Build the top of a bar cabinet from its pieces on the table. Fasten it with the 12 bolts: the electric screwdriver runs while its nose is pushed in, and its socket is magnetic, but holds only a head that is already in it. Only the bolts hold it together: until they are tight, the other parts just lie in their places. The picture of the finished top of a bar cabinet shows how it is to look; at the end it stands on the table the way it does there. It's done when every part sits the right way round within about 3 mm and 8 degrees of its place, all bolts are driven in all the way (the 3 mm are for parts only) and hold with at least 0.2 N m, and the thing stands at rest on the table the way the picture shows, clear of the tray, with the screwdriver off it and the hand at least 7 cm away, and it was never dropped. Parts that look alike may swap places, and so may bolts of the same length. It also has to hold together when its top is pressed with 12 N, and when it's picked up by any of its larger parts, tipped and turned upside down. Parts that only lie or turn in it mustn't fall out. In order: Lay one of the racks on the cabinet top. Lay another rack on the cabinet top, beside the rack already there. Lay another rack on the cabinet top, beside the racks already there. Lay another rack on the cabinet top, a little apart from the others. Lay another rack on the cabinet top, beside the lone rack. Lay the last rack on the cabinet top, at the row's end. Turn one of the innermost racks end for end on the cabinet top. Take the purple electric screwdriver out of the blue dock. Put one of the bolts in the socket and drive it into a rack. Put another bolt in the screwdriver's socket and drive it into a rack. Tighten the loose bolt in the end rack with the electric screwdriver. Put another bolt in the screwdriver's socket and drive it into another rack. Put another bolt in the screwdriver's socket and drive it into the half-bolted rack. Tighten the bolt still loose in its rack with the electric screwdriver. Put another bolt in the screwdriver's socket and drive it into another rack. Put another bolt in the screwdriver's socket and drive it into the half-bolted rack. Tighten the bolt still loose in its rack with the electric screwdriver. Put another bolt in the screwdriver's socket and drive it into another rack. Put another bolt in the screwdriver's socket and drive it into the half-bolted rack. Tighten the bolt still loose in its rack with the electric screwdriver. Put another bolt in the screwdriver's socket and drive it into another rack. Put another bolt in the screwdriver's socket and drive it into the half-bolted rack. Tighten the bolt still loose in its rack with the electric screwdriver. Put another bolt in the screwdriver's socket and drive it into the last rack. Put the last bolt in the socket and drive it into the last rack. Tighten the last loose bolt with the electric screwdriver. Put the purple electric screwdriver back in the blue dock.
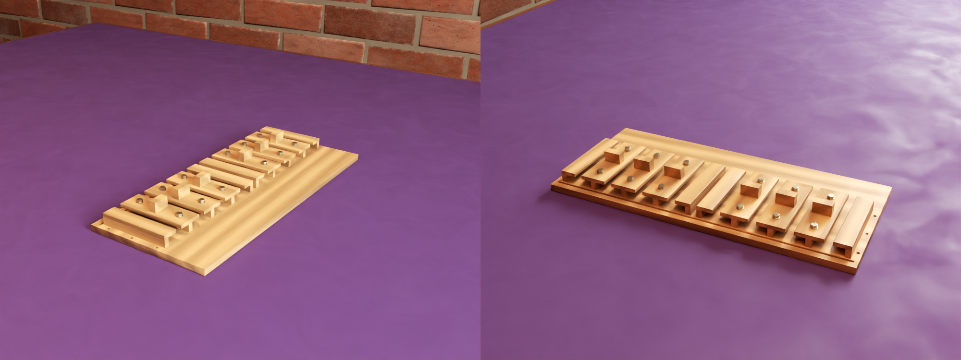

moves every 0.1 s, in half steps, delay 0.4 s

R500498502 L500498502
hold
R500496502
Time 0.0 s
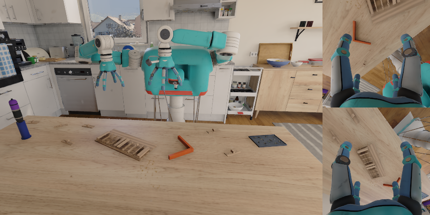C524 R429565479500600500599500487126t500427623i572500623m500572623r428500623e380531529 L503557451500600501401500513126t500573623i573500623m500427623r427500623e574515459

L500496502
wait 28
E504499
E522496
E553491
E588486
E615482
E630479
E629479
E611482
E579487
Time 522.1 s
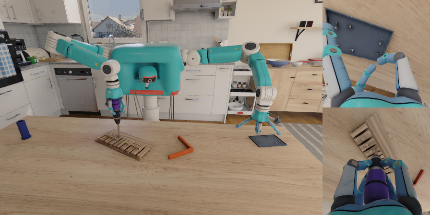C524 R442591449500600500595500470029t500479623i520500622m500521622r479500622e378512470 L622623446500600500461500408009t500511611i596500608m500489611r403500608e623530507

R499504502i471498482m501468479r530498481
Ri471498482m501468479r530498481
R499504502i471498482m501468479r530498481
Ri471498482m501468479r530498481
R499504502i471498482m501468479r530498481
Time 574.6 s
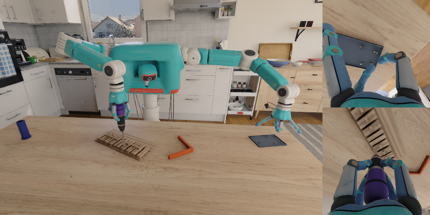C524 R452589428500600500595500470029t500479623i520500622m500521622r479500622e393513464 L649623449500600500540500592013t500513611i596500609m500487611r403500608e624540511

R501498502i472497483m497470481r531497480
R499494502i472497483m497470481r531497480
Ri472497483m497470481r531497480
Ri472497483m497470481r531497480
Ri472497483m497470481r531497480
Ri472497483m497470481r531497480
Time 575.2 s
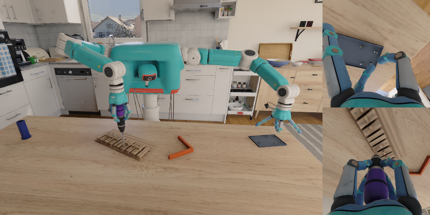C524 R451590428500600500595499470029t500479623i520500622m500521622r479500622e393514464 L649623449500600500540500592013t500513611i596500609m500487611r403500608e624540511

Ri472497483m497470481r531497480
Ri472497483m497470481r531497480
Ri472497483m497470481r531497480
Ri472497483m497470481r531497480
Ri472497483m497470481r531497480
Ri472497483m497470481r531497480
Ri472497483m497470481r531497480
Ri472497483m497470481r531497480
Ri472497483m497470481r531497480
Ri472497483m497470482r531497480
Ri472497483m497470482r531497480
Ri472497483m497470481r531497480
Ri472497483m497470481r531497480 L499498502t500498500m500502500
R501496502i472497483m497470481r531497480 L499502502t500498498i499500501m500503498r501500501
Ri472497483m497470481r531497480 L499508502500498500500t500496497i495500504m500507496r505500504
Ri472497482m497470481r531497480 L500516500500494500500t500499500i501500500m500501500r501500500
Ri472497482m497470481r531497480 L500526500500492500500r499500499
Ri472497482m497470481r531497480 L502532501500492500500t500501502
Ri472497483m497470481r531497480 L501530502500494500500m500498501r498500499
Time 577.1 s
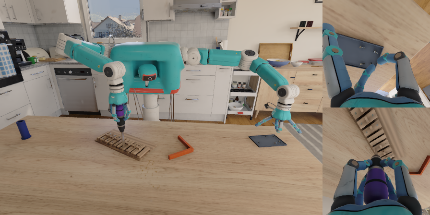C524 R451590428500600500595499470029t500479623i520500622m500521622r479500622e392514464 L649623449500600500540500592010t500512611i596500609m500488611r404500608e624540511

Ri472497483m497470481r531497480 L499524502498496499500
Ri472497483m497470481r531497480 L499516502
Ri472497482m497470481r531497480 L500510500500498500500
Ri472497482m497470481r531497480 L499504498
Ri472497483m497470481r531497480 L497502495
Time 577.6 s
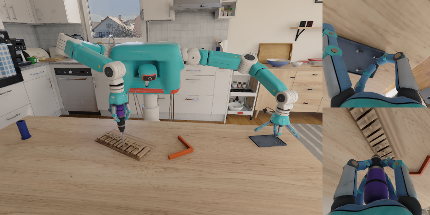C524 R452590428500600500595500470029t500479623i520500622m500521622r479500622e393514464 L650631449500600500534500594008t500511611i596500609m500490611r403500608e623547509

Ri472497483m497470481r531497480 L497502495
Ri472497483m497470481r531497480 L497500497
Ri472497483m497470481r531497480 L496502499
Ri472497483m497470481r531497480
Ri472497483m497470481r531497480
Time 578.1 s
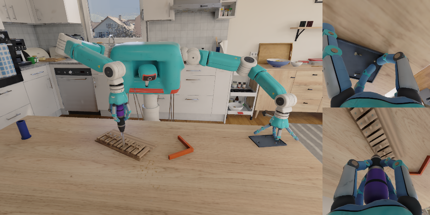C524 R451590428500600500595500470029t500479623i520500622m500521622r479500622e393514464 L649634448500600500533500594009t500511611i596500608m500489611r404500609e622549508

Ri472497483m497470481r531497480 Lt500501501
Ri472497483m497470481r531497480 Lm500500501
Ri472497483m497470481r531497480
Ri472497482m497470481r531497480
Ri472497482m497470481r531497480 L499502502
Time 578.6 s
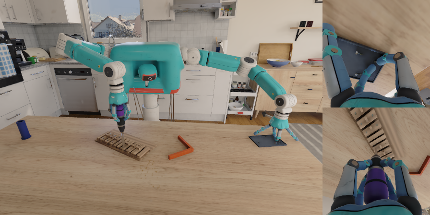C524 R451590428500600500595499470029t500479623i520500622m500521622r479500622e393514464 L649635448500600500533500594008t500511611i596500608m500489611r404500609e622550508

Ri472497483m497470481r531497480 Lm500499501
R500498500i472497483m497470481r531497480 L499504502t500496501m500505501
R502500501i472497483m497470481r531497480 Lm500505500
R502502501i472497482m497470481r531497480 Lt500495500
R502506501i472497483m497470481r531497480 Lt500495500m500505500
R500506500i472497483m497470481r531497480 Lt500501500m500501500
Ri472497483m496470481r531497480 Lt500499499i498500502m500504498r501500501
R499504502i472497483m496470481r531497480 Lt500498498i496500504m500505496r503500503
R499504502i472497483m496470481r531497480 Li495500504r504500504
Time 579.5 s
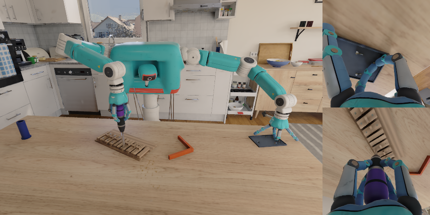C524 R452590428501600499595499470029t500479623i520500622m500521622r479500622e393514464 L649635448500600499533501594000t500507610i596500608m500494610r404500609e622550508

Ri472497483m496470481r531497480 Li495500504r505500504
Ri472497483m496470481r531497480 Li496500503
Ri472497483m496470481r531497480 Lt500497498i495500504m500506496r503500503
Ri472497483m496470481r531497480 Lt500496498i495500504r503500502
Ri472497483m496470481r531497480 Lt500495497i494500504m500507495r503500502
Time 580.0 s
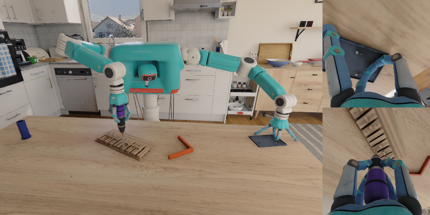C524 R452590428501600499595499470029t500479623i520500622m500521622r479500622e393515464 L649635448500600499533501594000t500506610i594500611m500495610r406500610e622550508

Ri472497483m496470481r531497480 L499498502r504500503
Ri472497483m496470481r531497480 L499492502r506500504
Ri472497483m496470481r531497480 L499488502t500496497i494500504
Ri472497483m496470481r531497480 L501486502i494500504r504500503
Ri472497483m496470481r531497480 L502486501i494500503r504500503
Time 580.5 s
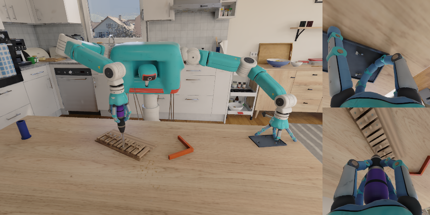C524 R452590428501600499595499470029t500479623i520500622m500521622r479500622e393515464 L649635448500600499533501594000t500506610i590500614m500495610r410500614e622550508

Ri472497483m496470481r531497480 L500488500i494500503
Ri472497483m496470481r531497480 Lr501500500
Ri472497483m496470481r531497480 Li494500503r499500499
Ri472497483m496470481r531497480 L500496500
Ri472497483m496470481r531497480
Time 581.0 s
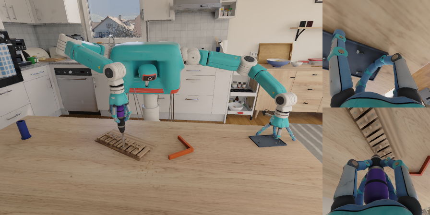C524 R452591428500600499595499470029t500479623i520500622m500521622r479500622e393515464 L649633448500600500533500594000t500506610i583500618m500495610r415500618e623548509

Ri472497483m496470481r531497480
Ri472497483m496470481r531497480 Li496500502
Ri472497483m496470481r531497480 Lm500508495
Ri472497483m496470481r531497480
Ri472497483m496470481r531497480
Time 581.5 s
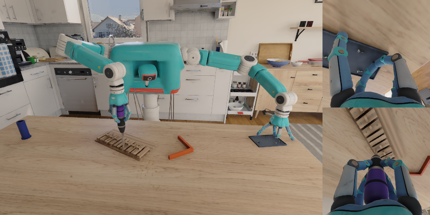C524 R452591428500600499595499470029t500479623i520500622m500521622r479500622e393515464 L649632448500600500533501594000t500506610i579500620m500495610r419500620e623548509

Ri472497483m496470481r531497480
Ri472497483m496470481r531497480
Ri472497483m496470481r531497480 Lm500507494
Ri472497483m496470481r531497480
Ri472497483m496470481r531497480
Ri472497483m496470481r531497480
Ri472497483m496470481r531497480
Ri472497483m496470481r531497480
Ri472497483m496470481r531497480
Ri472497483m496470481r531497480
Ri472497483m496470481r531497480
Ri472497483m496470481r531497480
Ri472497483m496470481r531497480
Ri472497483m496470481r531497480
Ri472497483m496470481r531497480
Ri472497483m496470481r531497480
Ri472497483m496470481r531497480
Ri472497483m496470481r531497480 Lm500507495
Ri472497483m496470481r531497480 Lt500497498m500506496
Ri472497483m496470481r531497480 Lm500505496
Ri472497483m496470481r531497480 Lt500498499i498500501m500504497r495500497
Ri472497483m496470481r531497480 Li499500501
Ri472497483m496470481r531497480 Li501500500r494500496
Ri472497483m496470481r531497480 Lm500503497
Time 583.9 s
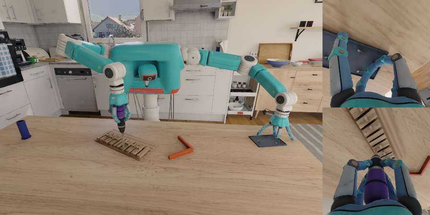C524 R452591428500600499595499470029t500479623i520500622m500521622r479500622e393515464 L649632448500600500533501594000t500506610i579500620m500495611r419500620e623548509

Ri472497483m496470481r531497480 Lt500499499i501500499r496500497
Ri472497483m496470481r531497480 Li502500499
Ri472497483m496470481r531497480
Ri472497483m496470481r531497480 Li502500499
Ri472497483m496470481r531497480 Li501500499m500503498r496500497
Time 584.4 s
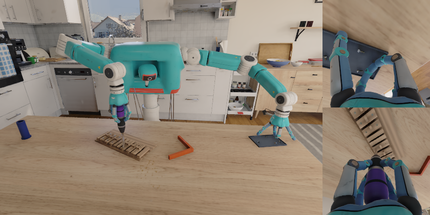C524 R452591428500600499595499470029t500479623i520500622m500521622r479500622e393515464 L649632448500600500533501594000t500506610i581500620m500495611r415500618e623548509

Ri472497483m496470481r531497480 Li501500499
Ri472497483m496470481r531497480
Ri472497483m496470481r531497480
Ri472497483m496470481r531497480
Ri472497483m496470481r531497480
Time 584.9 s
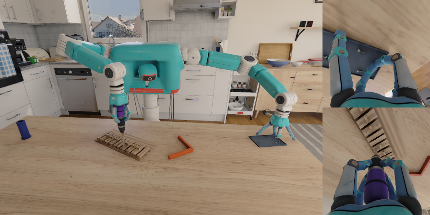C524 R452591428500600499595499470029t500479623i520500622m500521622r479500622e393515464 L649632448500600499533501594000t500506610i583500618m500495610r415500617e623548509

Ri472497483m496470481r531497480
Ri472497483m496470481r531497480
Rt499523487i472497483m496470481r531497480
Rt499523487i472497483m496470481r531497480
Rt499523487i472497483m496470481r531497480
Rt499523487i472497483m496470481r531497480
Rt499523487i472497483m496470481r531497480
Rt499523487i472497483m496470481r531497480
Rt499523487i472497483m496470481r531497480
Rt499523487i472497483m496470481r531497480
Rt499523487i472497483m496470481r531497480
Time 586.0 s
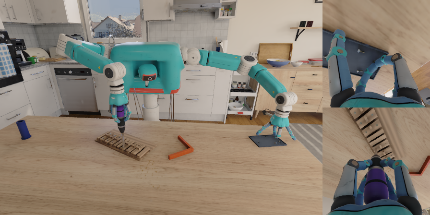C524 R452591428500600499595499470029t500479623i520500622m500521622r479500622e393515464 L649632448500600499533501594000t500506610i584500618m500495610r414500617e623548509

Rt499523487i472497483m496470481r531497480
Rt499523487i472497483m496470481r531497480
Rt499523487i472497483m496470481r531497480
Rt499523487i472497483m496470481r531497480
Rt499523487i472497483m496470481r531497480
Rt499523487i472497483m496470481r531497480
Rt499523487i472497483m496470481r531497480
Rt499523487i472497483m496470481r531497480
Rt499523487i472497483m496470481r531497480 Lt500499500
Rt499523487i472497483m496470481r531497480
Rt499523487i472497483m496470481r531497480
Rt499523487i472497483m496470481r531497480 L500494500m500504497
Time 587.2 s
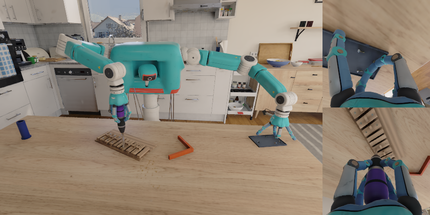C524 R452591428500600499595499470029t500479623i520500622m500521622r479500622e393515464 L649632448500600499533501594000t500506610i584500618m500495610r414500617e623548509

R499500502499498502500t499523487i472497483m496470481r531497480 L500490500
R497498503500496500500t499523487i472497483m496470481r531497480 L500480500
R492494506497492495500t499523487i472497483m496470481r531497480 L498468501
R485494510493492490500t499523487i472497483m496470481r531497480 L487462500499500502500
R474498517489496482500t499523487i472497483m496470481r531497480 L466464502500500506500
R466500523484498477500t499523487i472497483m496470481r531497480 L440470505503498511500
R461502526483500474500t499523487i472497483m496470481r531497480 L419478507504496516500
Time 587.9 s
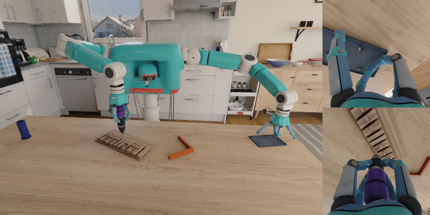C524 R451590428501600499596499472029t500479623i520500622m500521622r479500622e393515464 L649630448500600499533501594000t500506610i584500618m500495610r414500617e623546509

R461506526483500472500t499523487i472497483m496470481r531497480 L404482507503494520500
R461510526483500472500t499523487i473497483m496470481r531497480 L398486507502494521500
R464512525483500474500t499523487i473497483m496470481r531497480e424516546 L396486507503496520500
R465514525483500474500t499523487i473497483m496470481r531497480 L396486505505496520500
R469516522485500475500t499523487i473497483m496470481r531497480 L396488505504496522500
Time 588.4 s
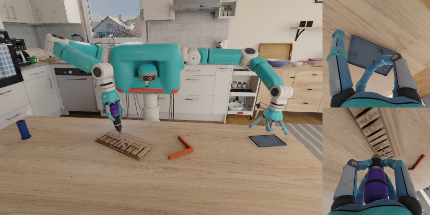C524 R444591432520597486595478477029t500479623i520500622m500521622r479500622e375514470 L634623448491600501531502595000t500506610i584500618m500495610r414500617e624538511

R476512518487500480500t499523487i473497483m496470481r531497480 L396486507504496522500e501508502
R486506511491500487500t499523487i473497483m496470481r531497480 L400486508505496520500t500499500
R494502505t499523487i473497483m496470481r531497480 L413488506503496518500e498500491
Rt499523487i473497483m496470481r531497480 L422490504504498516500e495474474
Rt499523487i473497483m496470481r531497480 L430490502502498513500e490456462
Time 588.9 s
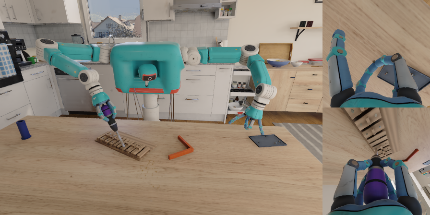C524 R435595438542586472586452482029t500479623i520500622m500521622r479500622e355520483 L605620450472596503526504596000t500506610i584500618m500495610r414500617e624534512

R502496499t499523487i473497483m496470481r531497480 L441490503502498513500e488458463
Rt499523487i473497483m496470481r531497480 L446492507502496513500e488466469
R502494501t499523487i473497484m496470482r531497480 L449490504501496511500e490470470
Rt499523487i473497484m496470482r531497480 L446492505503498511500e488476469
Rt499523487i473497483m496470481r531497480e502498499 L442494506503498511500e487482467
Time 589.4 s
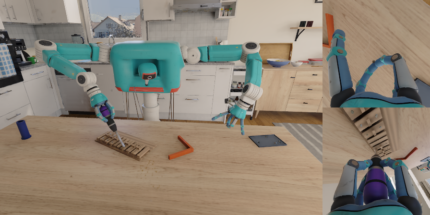C524 R434596439545584470584449483029t500479623i520500622m500521622r479500622e351521486 L583617451459591505523505597000t500506610i584500618m500495611r414500617e623530507

Rt499523487i473497483m496470481r531497480 L440490507503498511500e486484469
Rt499523487i473497484m496470482r531497480 L438486505503498511500e487484467
Rt499523487i473497484m496470482r531497480 L422490508506498516500e483492458
Rt499523487i473497484m496470482r531497480 L406488508505496518500e479494450
Rt499523487i473497484m496470482r531497480 L398488506505496520500
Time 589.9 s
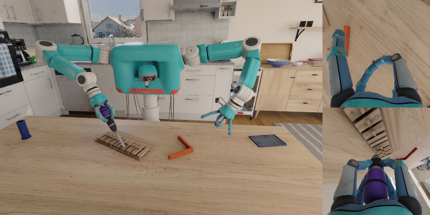C524 R434596439545584470584449483029t500479623i520500622m500521622r479500622e351522486 L567616452449586506520505598000t500506610i584500618m500495610r414500617e620523499

Rt499523487i473497484m496470482r531497480 L396488505505496520500
Rt499523487i473497484m496470482r531497480 L396488507506498521500
Rt499523487i473497484m496470482r531497480 L396486505506498521500e464510437
Rt499523487i473497484m496470482r531497480 L398484507506496521500e458508436
Rt499523487i473497484m496470482r531497480 L407486506505496518500
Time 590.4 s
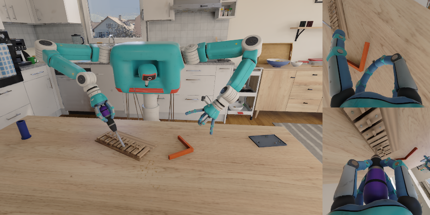C524 R434596439545584470584449483029t500479623i520500622m500521622r479500622e351521486 L544613453436577508516504599000t500506610i584500618m500495610r414500617e615521488

Rt499523487i473497484m496470482r531497480 L431492507502498513500e470514462
Rt499523487i473497484m496470482r531497480 L457494504502498509500
Rt499523487i473497484m496470482r531497480 L480492503
Rt499523487i473497484m496470482r531497480
Rt499523487i473497484m496470482r531497480
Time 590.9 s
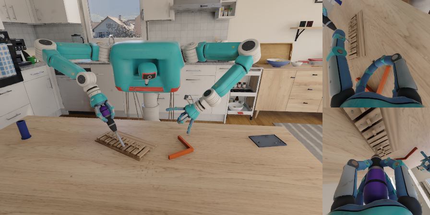C524 R434596439545584470584449483029t500479623i520500622m500521622r479500622e351520486 L517610455424564510513500599000t500506610i584500618m500495610r414500617e606525472

Rt499523487i473497484m496470482r531497480
Rt499523487i473497484m496470482r531497480
Rt499523487i473497484m496470482r531497480
Rt499523487i473497484m496470482r531497480
Rt499523487i473497484m496470482r531497480
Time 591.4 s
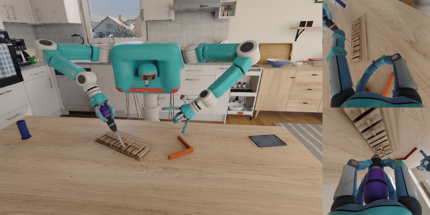C524 R434596439545584470584449483029t500479623i520500622m500521622r479500622e351521486 L513610455422562510513500599000t500506610i584500618m500495610r414500617e604527469

Rt499523487i473497484m496470482r531497480
Rt499523487i473497484m496470482r532497480
Rt499523487i473497484m496470482r532497480
Rt499523487i473497484m496470482r531497480
Rt499523487i473497484m496470482r531497480
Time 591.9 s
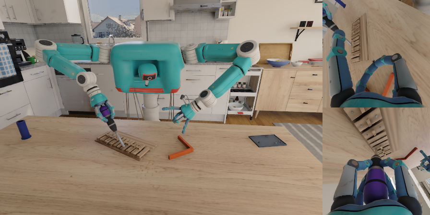C524 R434596439545584470584449483029t500479623i520500622m500521622r479500622e351521486 L513610455422562510513501599000t500506610i584500618m500495610r414500617e604527469

Rt499523487i473497484m496470482r531497480
Rt499523487i473497484m496470482r532497480
R499492502t499523487i473497484m496470482r532497480
R497488503t499523487i473497484m496470482r531497480
R494478507t499523487i473497484m496470482r532497480
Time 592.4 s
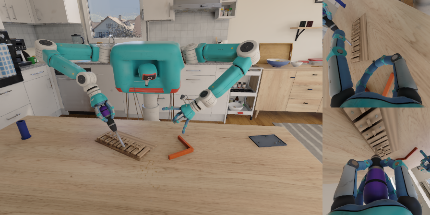C524 R434596439545584470584449483029t500479623i520500622m500521622r479500622e351521486 L513610455422562510513501599000t500506610i584500618m500495610r414500617e604527469

R493472510501500498500t499523487i473497484m496470482r532497480 L499496502
R501468517502498494500t499523487i473497484m496470482r532497480 Lt500499499
R515466521503498490500t499523487i473497484m496470482r532497480
R534464527506498487500t499523487i473497484m496470482r532497480
R547464533508498481500t499523487i473497484m496470482r532497480
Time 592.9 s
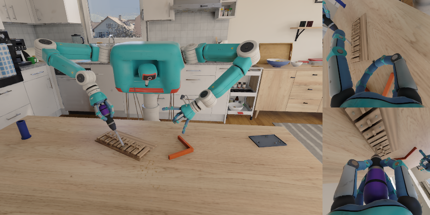C524 R433594440545584470584449483029t500479623i520500622m500521622r479500622e351520487 L513610455422562510513500599000t500506610i584500618m500495610r414500617e604527469

R554466535510498480500t499523487i473497484m496470482r532497480
R558468536510498480500t499523487i473497484m495470482r532497480
R558470536510496480500t499523487i473497484m495470481r532497479
R558470536510496480500t499523487i473497484m495470481r532497479
R559470534510498480500t499523487i473497484m495470481r532497479
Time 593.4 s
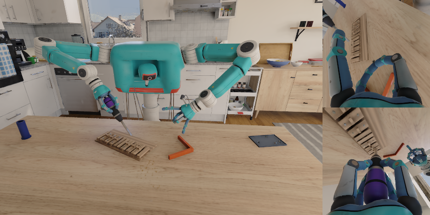C524 R441586446556579475578440482029t500479623i520500622m500521622r479500622e349518489 L513610455422562510513500599000t500506610i584500618m500496610r414500617e604527469

R561470533509498482500t499523487i473497484m495470481r532497479
R560474530509496484500t499523487i473497484m495470481r532497479e526506474
R557480525508496486500t499523487i473497484m495470481r532497479
R554488516507498490500t499523487i473497484m495470481r532497479
R552496507504498493500t499523487i473497484m495470481r532497479
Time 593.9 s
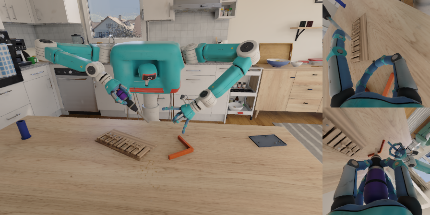C524 R457579455569570484566429477029t500479623i520500622m500521622r479500622e353520485 L513610455422562510513500599000t500506610i584500618m500496610r414500617e604527469

R548500500t499523487i473497484m495470481r532497479
R544504498t499523487i473497484m495470481r532497479e540512472
R536504498t499523487i473497484m495470481r532497479
R526504497t499523487i473497484m495470481r532497479
R517504499t499523487i473497484m495470481r532497479
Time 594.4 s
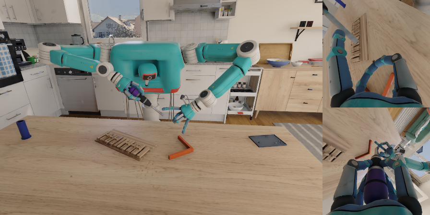C524 R472576460576564490560424474029t500479623i520500622m500521622r479500622e361523477 L513610455422562510513500599000t500506610i584500618m500496610r414500617e604527469

R510502501t499523487i473497484m495470481r532497479
R506498502t499523487i473497484m495470481r532497479
Rt499523487i473497484m495470481r532497479
Rt499523487i473497484m495470481r532497479
Rt499523487i473497484m495470481r532497479
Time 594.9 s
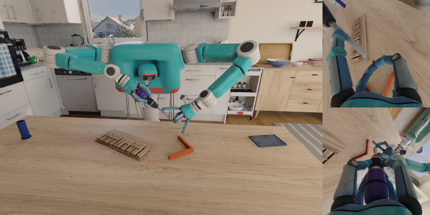C524 R480579459576564490560424474029t500479623i520500622m500521622r479500622e369527471 L513610455422562510513500599000t500506610i584500618m500496610r414500617e604527469

Rt499523487i473497484m495470481r532497479
Rt499523487i473497484m495470481r532497479
Rt499523487i473497484m495470481r532497479
Rt499523487i473497484m495470481r532497479
Rt499523487i473497484m495470481r532497479
Rt499523487i473497484m495470481r532497479
Rt499523487i473497484m495470481r532497479
Rt499523487i473497484m495470481r532497479
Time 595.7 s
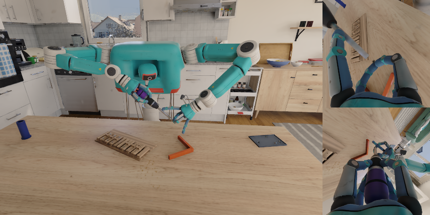C524 R480579459576564490560424474029t500479623i520500622m500521622r479500622e370527471 L513610455422562510513501599000t500506610i584500617m500496610r414500617e604527469

Rt499523487i473497484m495470481r532497479
Rt499523487i473497484m495470481r532497479
Rt499523487i473497484m495470481r532497479
R502496501t499523487i473497484m495470481r532497479
Rt499523487i473497484m495470481r532497479
R503498503t499523487i473497484m495470481r532497479
R507500506t499523487i473497484m495470481r532497479
R509502505t499523487i473497484m495470481r532497479
R507502504500500500500t499523487i473497484m495470481r532497479
